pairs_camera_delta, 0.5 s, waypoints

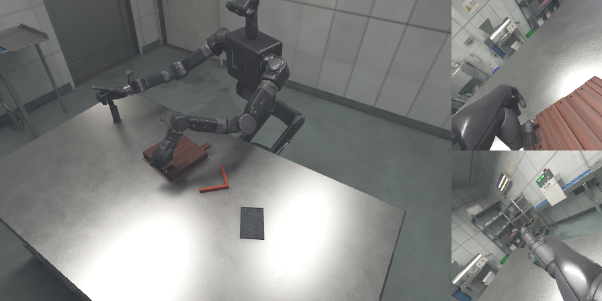R -638 -244 1546, -40 74 -54, -92 -31 25, 0, tips 65 96 80, 22 50 76, 5 49 76, -12 48 76, -30 56 82. L -280 65 1368, 0 74 67, 71 -47 52, 17, tips 17 -24 106, 17 -69 108, 6 -44 74, -10 -40 66, -21 -39 59. Base. Camera 1059, 1 -73 -68

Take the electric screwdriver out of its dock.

R: position x=+0 y=-7 z=-2 rotation rx=-2.6 ry=+0.0 rz=+0.5 thumb thumb_x=+0 thumb_y=+0 thumb_z=+0 index index_x=+0 index_y=-1 index_z=-3 middle middle_x=+0 middle_y=-1 middle_z=-3 ring ring_x=+0 ring_y=-1 ring_z=-2 little little_x=+0 little_y=-1 little_z=-1 | L: position x=+0 y=+0 z=+0 grip=+1 thumb thumb_x=+0 thumb_y=+0 thumb_z=+0 index index_x=+0 index_y=+0 index_z=+0 middle middle_x=+0 middle_y=+0 middle_z=+0 ring ring_x=+0 ring_y=+0 ring_z=+0 little little_x=+0 little_y=+0 little_z=+0 | base forward=+0 left=+0 turn_left=+0.0
